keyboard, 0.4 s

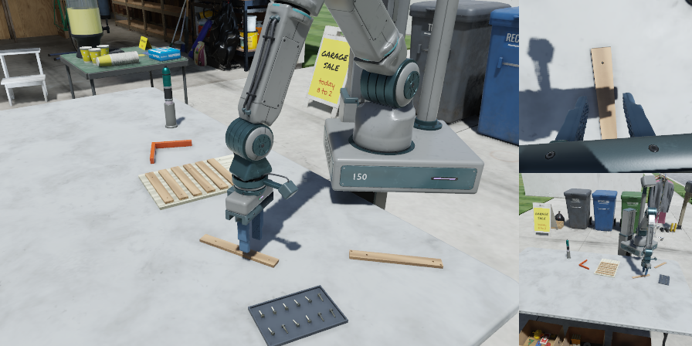R -19 513 724, 0 100 0, -49 0 -87, 40. Base. Camera 556, 0 44 90, 100 0 0

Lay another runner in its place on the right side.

> f5
